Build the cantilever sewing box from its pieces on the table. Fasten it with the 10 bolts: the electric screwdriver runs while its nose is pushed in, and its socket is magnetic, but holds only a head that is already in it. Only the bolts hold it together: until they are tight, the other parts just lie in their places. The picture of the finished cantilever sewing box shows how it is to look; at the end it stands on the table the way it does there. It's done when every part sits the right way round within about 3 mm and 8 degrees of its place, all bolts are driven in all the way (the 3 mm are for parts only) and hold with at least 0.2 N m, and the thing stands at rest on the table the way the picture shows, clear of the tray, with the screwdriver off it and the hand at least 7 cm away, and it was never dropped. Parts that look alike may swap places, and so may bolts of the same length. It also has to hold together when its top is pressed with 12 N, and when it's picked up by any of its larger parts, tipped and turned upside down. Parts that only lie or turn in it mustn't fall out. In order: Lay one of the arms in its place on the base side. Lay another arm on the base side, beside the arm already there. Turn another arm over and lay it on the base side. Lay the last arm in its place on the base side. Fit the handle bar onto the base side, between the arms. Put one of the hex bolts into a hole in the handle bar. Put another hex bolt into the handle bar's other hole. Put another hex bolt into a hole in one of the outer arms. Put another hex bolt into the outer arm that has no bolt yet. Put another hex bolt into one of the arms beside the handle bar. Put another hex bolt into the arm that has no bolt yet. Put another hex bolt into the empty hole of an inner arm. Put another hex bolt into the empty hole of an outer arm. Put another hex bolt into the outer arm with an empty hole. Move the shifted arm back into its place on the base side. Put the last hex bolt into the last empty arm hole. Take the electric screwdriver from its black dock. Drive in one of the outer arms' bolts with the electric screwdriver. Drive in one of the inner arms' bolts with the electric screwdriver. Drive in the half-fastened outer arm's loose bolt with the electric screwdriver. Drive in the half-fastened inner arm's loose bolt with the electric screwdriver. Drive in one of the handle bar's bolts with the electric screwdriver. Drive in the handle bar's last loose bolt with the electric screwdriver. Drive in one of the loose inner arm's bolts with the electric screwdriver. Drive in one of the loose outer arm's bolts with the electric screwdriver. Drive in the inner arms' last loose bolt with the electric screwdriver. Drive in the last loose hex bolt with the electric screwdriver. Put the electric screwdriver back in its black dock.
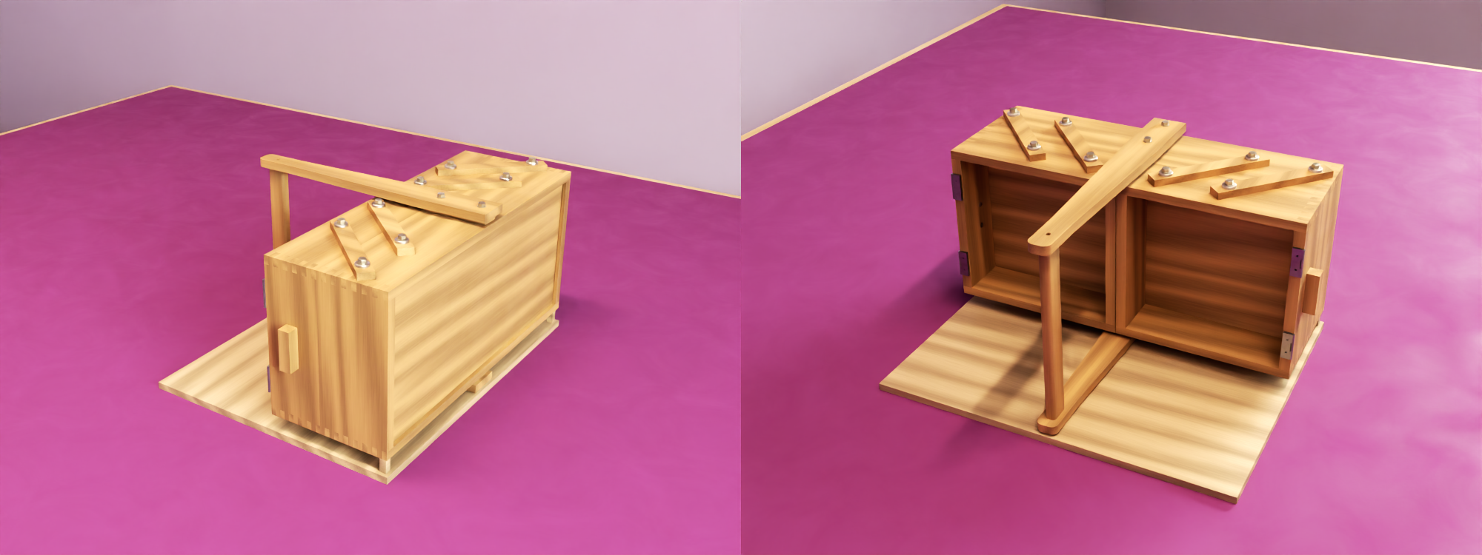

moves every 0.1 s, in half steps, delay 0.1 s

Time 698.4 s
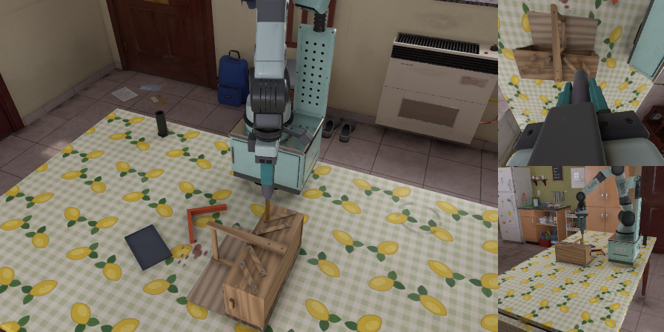C540 R505665438501600501515499599032e509559503

hold
hold
hold
hold
hold
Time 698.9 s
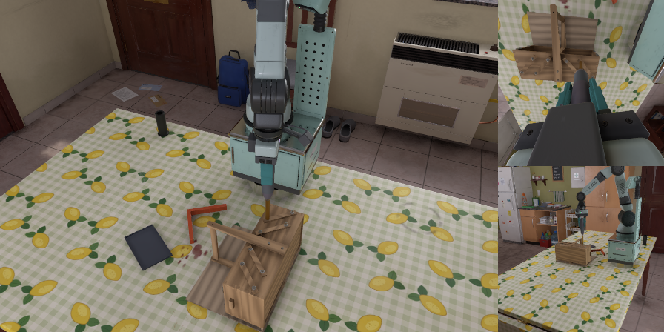C540 R505665438501600501517499599032e509559503

hold
hold
hold
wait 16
R499502498
R499496498
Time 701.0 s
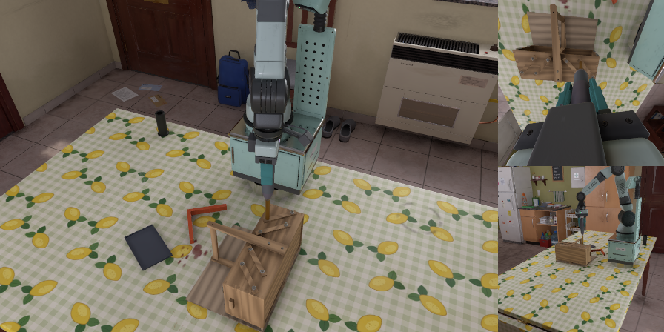C540 R505665438501600501517499599032e509559503

R502486499
R505476497
R518470492
R535478486
R546488481
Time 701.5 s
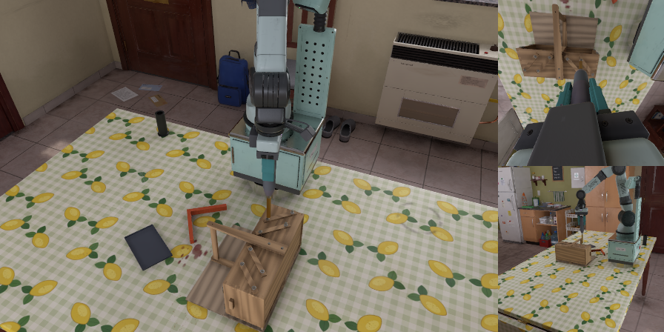C540 R506661437500600500517500599032e509559506

R550496479
R539500484
R522504490
R507504497
hold
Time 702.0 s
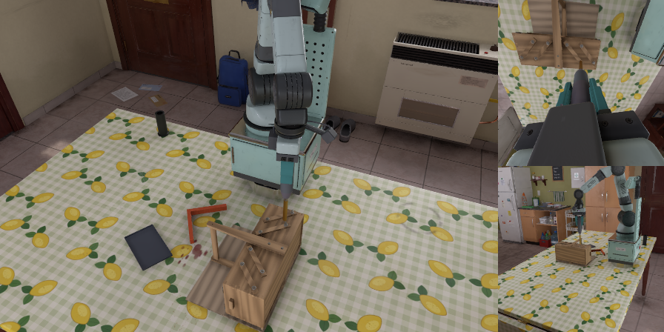C540 R517660433500600500517500599032e512560502

hold
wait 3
R500500500
R500502500
R500504500
R500506500
